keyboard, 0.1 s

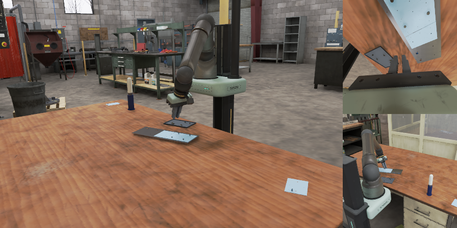R 8 364 1325, -20 91 37, -85 2 -53, 10. Base. Camera 1209, -1 26 97, 100 3 0

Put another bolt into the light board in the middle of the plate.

> d9 f1 w14 i5 e5 j2
